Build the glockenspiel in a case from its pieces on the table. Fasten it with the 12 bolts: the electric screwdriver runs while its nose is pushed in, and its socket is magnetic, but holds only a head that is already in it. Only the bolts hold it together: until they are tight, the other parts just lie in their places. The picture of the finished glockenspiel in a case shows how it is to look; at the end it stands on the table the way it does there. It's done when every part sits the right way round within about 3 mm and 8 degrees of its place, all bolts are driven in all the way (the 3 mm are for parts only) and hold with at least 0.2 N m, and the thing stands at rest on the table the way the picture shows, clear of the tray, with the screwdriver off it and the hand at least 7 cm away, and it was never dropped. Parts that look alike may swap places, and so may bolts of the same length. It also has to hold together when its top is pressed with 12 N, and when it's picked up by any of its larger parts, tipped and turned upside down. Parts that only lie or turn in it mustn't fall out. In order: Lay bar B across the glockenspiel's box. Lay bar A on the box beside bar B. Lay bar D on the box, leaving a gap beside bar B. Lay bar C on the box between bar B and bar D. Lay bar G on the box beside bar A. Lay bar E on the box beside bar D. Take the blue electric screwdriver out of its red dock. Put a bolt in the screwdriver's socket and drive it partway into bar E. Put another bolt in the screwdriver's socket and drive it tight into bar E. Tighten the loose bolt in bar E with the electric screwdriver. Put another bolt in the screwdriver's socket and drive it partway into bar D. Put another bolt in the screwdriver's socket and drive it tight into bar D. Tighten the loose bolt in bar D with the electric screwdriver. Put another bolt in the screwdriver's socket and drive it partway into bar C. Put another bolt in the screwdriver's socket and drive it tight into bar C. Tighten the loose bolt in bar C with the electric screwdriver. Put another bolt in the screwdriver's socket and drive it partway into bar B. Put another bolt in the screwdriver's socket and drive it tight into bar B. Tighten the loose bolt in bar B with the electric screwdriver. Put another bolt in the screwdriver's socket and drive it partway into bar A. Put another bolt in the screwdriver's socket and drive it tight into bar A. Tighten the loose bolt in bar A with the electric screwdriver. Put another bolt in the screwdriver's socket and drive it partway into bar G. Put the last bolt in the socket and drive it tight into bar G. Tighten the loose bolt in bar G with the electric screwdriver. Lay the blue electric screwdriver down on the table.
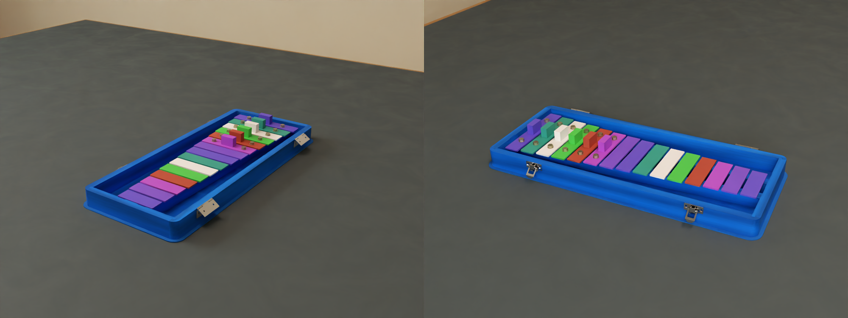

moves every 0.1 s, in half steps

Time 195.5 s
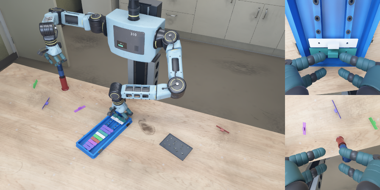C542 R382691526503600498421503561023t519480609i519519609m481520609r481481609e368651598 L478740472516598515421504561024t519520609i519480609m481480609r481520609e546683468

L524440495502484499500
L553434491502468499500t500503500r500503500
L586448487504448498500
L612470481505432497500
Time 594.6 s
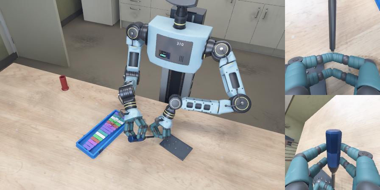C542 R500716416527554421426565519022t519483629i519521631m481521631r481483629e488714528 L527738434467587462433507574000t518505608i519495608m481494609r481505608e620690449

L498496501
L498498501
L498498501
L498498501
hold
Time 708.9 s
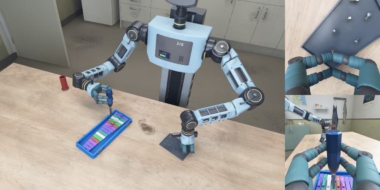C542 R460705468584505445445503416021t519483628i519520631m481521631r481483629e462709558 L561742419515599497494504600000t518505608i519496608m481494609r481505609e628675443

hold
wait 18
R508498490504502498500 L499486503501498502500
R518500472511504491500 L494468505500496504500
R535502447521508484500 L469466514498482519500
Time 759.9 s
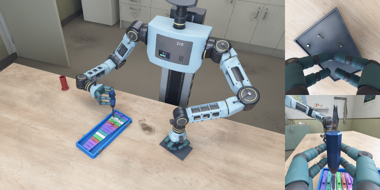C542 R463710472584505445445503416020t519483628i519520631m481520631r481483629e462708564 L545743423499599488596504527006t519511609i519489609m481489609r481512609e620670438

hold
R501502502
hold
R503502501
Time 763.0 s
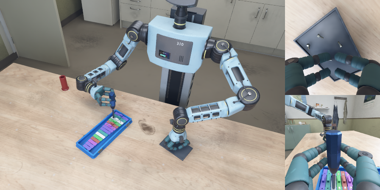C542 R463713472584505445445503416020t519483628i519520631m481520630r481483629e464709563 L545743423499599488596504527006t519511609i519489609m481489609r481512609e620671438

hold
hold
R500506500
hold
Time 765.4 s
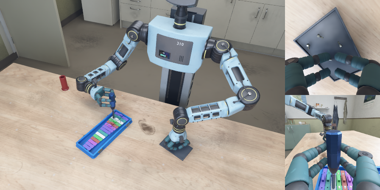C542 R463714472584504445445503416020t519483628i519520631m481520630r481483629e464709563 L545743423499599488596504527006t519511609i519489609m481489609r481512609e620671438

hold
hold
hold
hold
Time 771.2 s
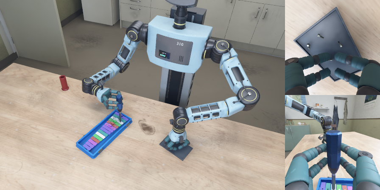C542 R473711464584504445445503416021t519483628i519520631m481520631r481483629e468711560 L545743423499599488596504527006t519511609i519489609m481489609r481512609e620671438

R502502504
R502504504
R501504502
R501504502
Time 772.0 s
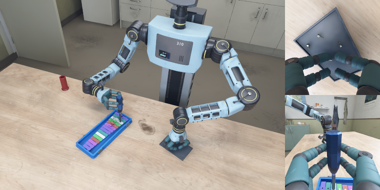C542 R473712464584504445445502416021t519483628i519520631m481520631r481483629e469711560 L545743423499599488596504527006t519511609i519489609m481489609r481512609e620670438

R501508502
R501508502
R501508502
R501508502
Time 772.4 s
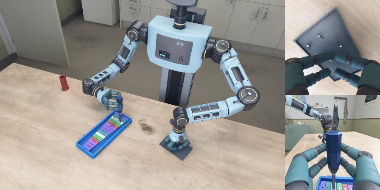C542 R473713464584504445445502416021t519483628i519520631m481521631r481483629e469712560 L545743423499599488596504527006t519511609i519489609m481489609r481512609e620671438

hold
R501506502
R501506502
R500508500
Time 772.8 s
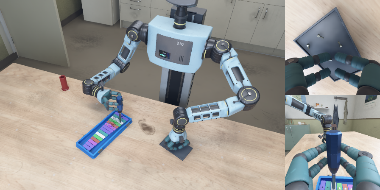C542 R473713465584504445445502416021t519483628i519520631m481521631r481483629e469712560 L545743423499599488596504527006t519511609i519489609m481489609r481512609e620671438

hold
hold
R503506501
R503508501
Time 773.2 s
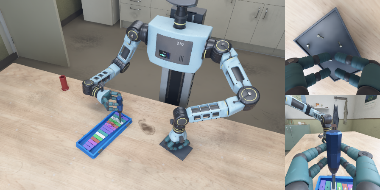C542 R473714464584504446445502416021t519483628i519520631m481520631r481483629e469712559 L545743423499599488596504527006t519511609i519489609m481489609r481512609e620671438

hold
R501508502
hold
R501510502
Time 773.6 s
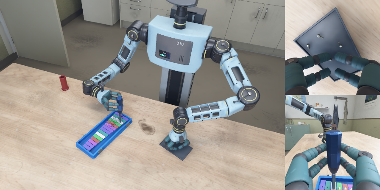C542 R473714464584504445445502416021t519483628i519520631m481520631r481483629e469712559 L545743423499599488596504527006t519511609i519489609m481489609r481512609e620671438

hold
hold
hold
hold
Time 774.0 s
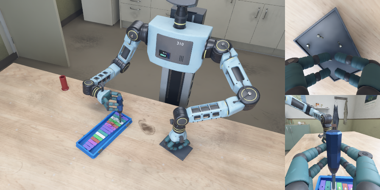C542 R473714464584504445445502416021t519483628i519520631m481520631r481483629e469712559 L545743423499599488596504527006t519511609i519489609m481489609r481512609e620671438

hold
hold
hold
hold
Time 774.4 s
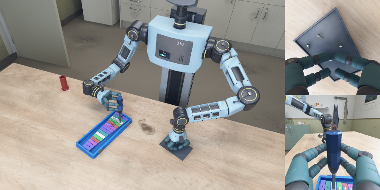C542 R473714464584504445445502416021t519483628i519520631m481520631r481483629e469712559 L545743423499599488596504527006t519511609i519489609m481489609r481512609e620671438

hold
hold
hold
Ri500461476
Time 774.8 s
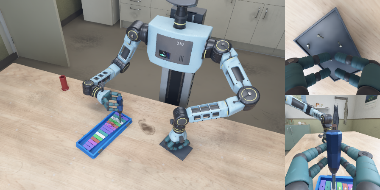C542 R473714464584504446446502416021t519483628i519520631m481521631r481483629e469712559 L545743423499599488596504527006t519511609i519489609m481489609r481512609e620671438

hold
hold
hold
hold
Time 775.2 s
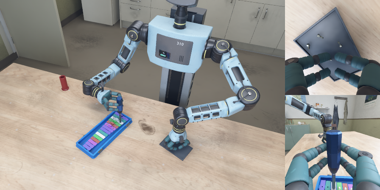C542 R473714464584504446445502416021t519483628i519520631m481521631r481483629e469712559 L545743423499599488596504527006t519511609i519489609m481489609r481512609e620671438

hold
hold
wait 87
R501504502
R501496502
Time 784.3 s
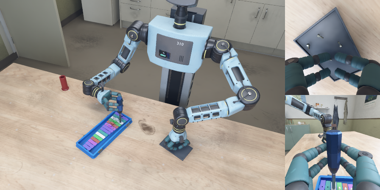C542 R473714464584504445445502416021t519483628i519520631m481521631r481483629e469712559 L545743423499599488596504527006t519511609i519489609m481489609r481512609e620671438

R501486502
R501474502
R501462502
R501448502
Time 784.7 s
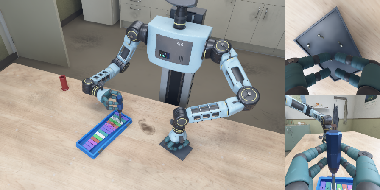C542 R473711464584504445445503416021t519483628i519520631m481521631r481483629e468711560 L545743423499599488596504527006t519511609i519489609m481489609r481512609e620671438

R502450504
R501466502
hold
hold
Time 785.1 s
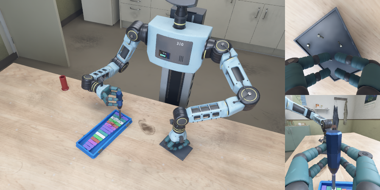C542 R473705464584504446445503416021t519483628i519520631m481521631r481483629e467711560 L545743423499599488596504527006t519511609i519489609m481489609r481512609e620670438

hold
hold
Re494496505
hold
hold
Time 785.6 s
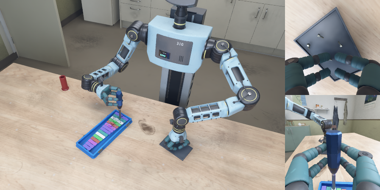C542 R473705464584504446445503416021t519483628i519520631m481521631r481483629e466710560 L545743423499599488596504527006t519511609i519489609m481489609r481512609e620670438

hold
hold
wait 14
L503496501500496500500
L503490503500486500500
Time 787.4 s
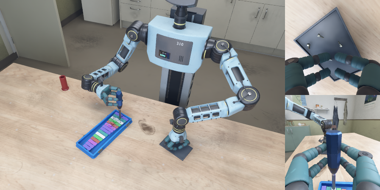C542 R473705464584504445445503416021t519483628i519520631m481521631r481483629e466710560 L545743423499599488596504528006t519511609i519489609m481489609r481512609e620670438

L505484502500468500500t500499500i500501500m500501500r500498500
L505484502500442500500
L507488501500420500500
L509492500500404500500
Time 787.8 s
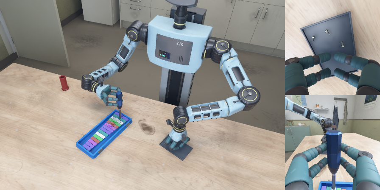C542 R473705464584504446445503416021t519483628i519520631m481521631r481483629e466710560 L546740422504599488581504558005t519510609i519490609m481490609r481510609e620671438

L512494501500398500500
L511494499500396500500
L511494499500396500500
L511494499500398500500
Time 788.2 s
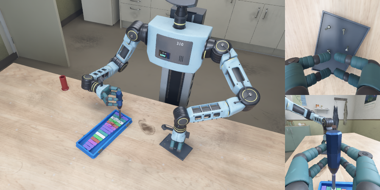C542 R473705464584504446445503416021t519483628i519520631m481521631r481483629e466710560 L549739420510599493535504594005t519510609i519490609m481490609r481510609e621672439

L512496501500406500500
L509504500500424500500
L507510501500446500500
L505510502
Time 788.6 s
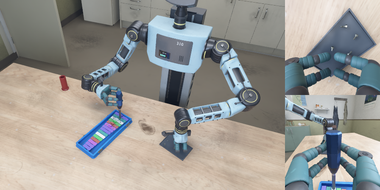C542 R473705464584504446445503416021t519483628i519520631m481521631r481483629e466710560 L552740420512599497494503600005t519510609i519490609m481490609r481510609e621674439

hold
L501502502498496501500
L501500502
hold
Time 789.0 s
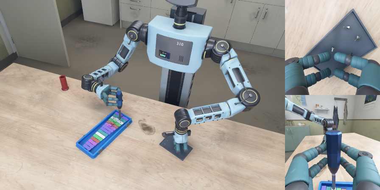C542 R473705464584504446445503416021t519483628i519520631m481521631r481483629e466710560 L552741420512599497490504599005t519510609i519490609m481490609r481510609e621674440

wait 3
L501500502
L501508502
L501514502
hold
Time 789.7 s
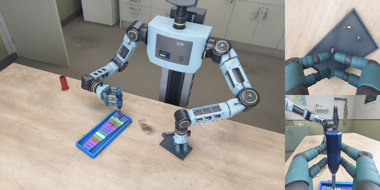C542 R473705464584504446445503416021t519483628i519520631m481521631r481483629e466710560 L552742420512599497490504599005t519510609i519490609m481490609r481510609e621675440

hold
L501500502500500500500
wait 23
L503500501
L502502499500506500500
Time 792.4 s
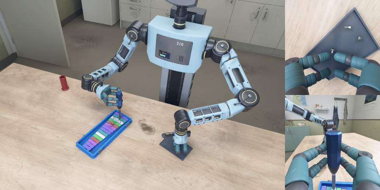C542 R473705464584504446445503416021t519483628i519520631m481521631r481483629e466710560 L552743420512599497491504599005t519510609i519490609m481490609r481510609e621675440

L502506499500514500500
L501510497500522500500
L500512496500528500500
L501512497500524500500
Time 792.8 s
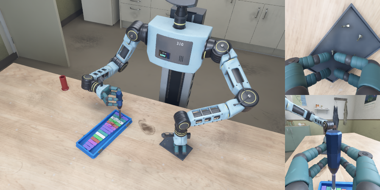C542 R473705464584504446445503416021t519483628i519520631m481521631r481483629e466710560 L552744419511599496503504600005t519510609i519490609m481490609r481510609e621675440

L502514499
hold
L501506502
hold
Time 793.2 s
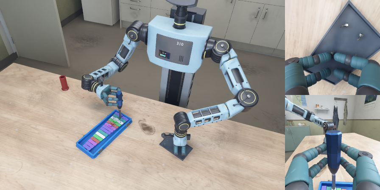C542 R473705464584504446445503416021t519483628i519520631m481521631r481483629e466710560 L552746419511599496507504600004t519510609i519490609m481490609r481510609e620675440

Lt500501500
hold
Li500499501
Lt500501501
Lt500496501i500504501m500505500r500495500
hold
Lt500496501i500504501m500505500r500495500
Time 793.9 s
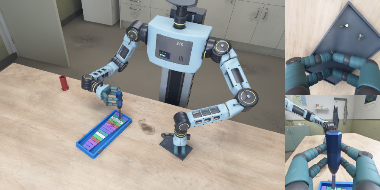C542 R473705464584504446445503416021t519483628i519520631m481521631r481483629e466710560 L551746419511599496507504600000t519507609i519493609m481493609r481507609e620675440

Lt500499500i500501500m500502499r500499499
Lt500497498i500504497m500506496r500495496
Lt500498499i500504498r500495497
Lm500505497
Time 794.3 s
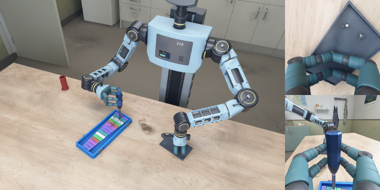C542 R473705464584504446445503416021t519483628i519520631m481521631r481483629e466710560 L551746419511599496507504600000t519505608i519495608m481494609r481506609e620675440

hold
Lt500498499i500503498m500505497r500495497
Li500504497m500506496r500494496
Lt500497498i500505497m500506495
Li500505496m500507495r500493495
Lt500496498i500506496
L503500501t500496497i500507495m500508494r500492494
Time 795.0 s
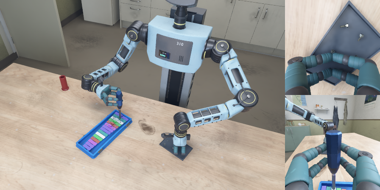C542 R473705464584504446445503416021t519483628i519520631m481521631r481483629e466710560 L552746419511599496507504600000t519505608i519495608m481494609r481506609e620675440

L503498501m500509493
L503496501
L503494501r500492494
L501490502
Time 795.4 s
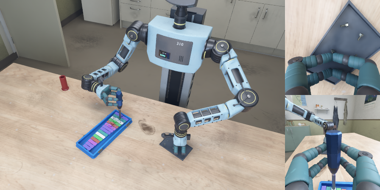C542 R473705464584504446445503416021t519483628i519520631m481521631r481483629e466710560 L552745419511599496507504600000t519505608i519495608m481495609r481505609e620675440

L501488502
L501484502
L501482502
L501484502
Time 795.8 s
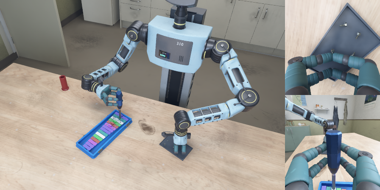C542 R473705464584504446445503416021t519483628i519520631m481521631r481483629e466710560 L552743419511599495507504600000t519505608i519495608m481495609r481505609e621674440

L501486502
hold
hold
hold
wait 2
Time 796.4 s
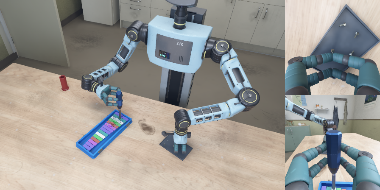C542 R473705464584504446445503416021t519483628i519520631m481521631r481483629e466710560 L552742419511599496507504600000t519505608i519495608m481495609r481505609e621674439

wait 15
R504498498502502499500 L501494502
R510498484509508496500 L499478503499498503500
R518500463518518492500 L490464507499492507500
R529502438531528486500 L467468520498472525500
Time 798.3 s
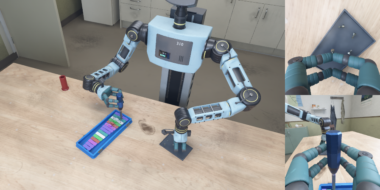C542 R475705461581506441441510420021t519483628i519520631m481521631r481483629e467711560 L551738420509599495504504600000t519505608i519495608m481495609r481505609e622673439

R537504417540538482500 L445484534497450541500
R541504406547542478500 L426498545492434554500
R542504399549546477500i500462477 L417504549487426559500
R542502399551548477500 L414508553481424559500
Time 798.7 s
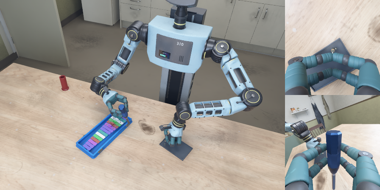C542 R481707445567515427428537441021t519483628i519520631m481521631r481483629e468712556 L540738427484598488467506594000t519505608i519496608m481495609r481505609e625676442

R541502398551548477500e512508440 L417510554478428557500
R541498398548548476500 L430508548476440548500
R542498395548548476500 L446504540480454538500
R542498395549548477500 L468500526487472524500
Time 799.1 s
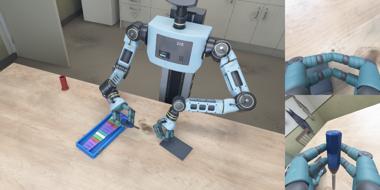C542 R489708428550530419424559475021t519483628i519520631m481521631r481483629e471713545 L530740435467589469437504577000t519505608i519496608m481495609r481505609e624685447

R544502400547548478500
R547514421542542481500
R551530448535534484500 L499500503
R545540479522522490500
